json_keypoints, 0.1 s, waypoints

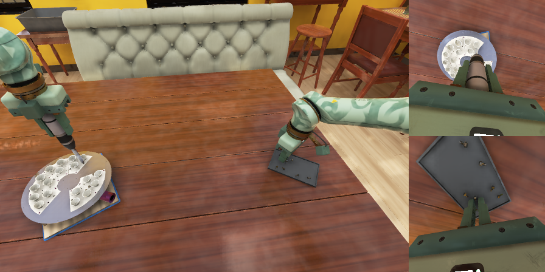R 551 -334 776, 4 2 -100, -55 84 0, 8. L 603 313 937, 0 0 -100, 1 -100 0, 32. Base. Head -8 46. Camera 177 -11 1303, 69 -10 -72, -14 -99 0
{"right": {"points": [545.9, -336.7, 895.4, 559.0, -345.7, 775.6, 543.5, -322.0, 775.5]}, "left": {"points": [602.8, 312.9, 1057.2, 603.3, 286.8, 937.2, 603.0, 339.2, 937.2]}, "base": [0.0, 0.0, 0.000], "head": [-0.140, 0.796]}

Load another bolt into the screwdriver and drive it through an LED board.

{"right": {"points": [545.8, -336.7, 895.3, 559.2, -346.1, 775.5, 543.2, -321.7, 775.4]}, "left": {"points": [602.3, 314.6, 1058.6, 603.0, 293.3, 938.6, 602.7, 335.0, 938.5]}, "base": [0.0, -0.4, 0.000], "head": [-0.129, 0.795]}
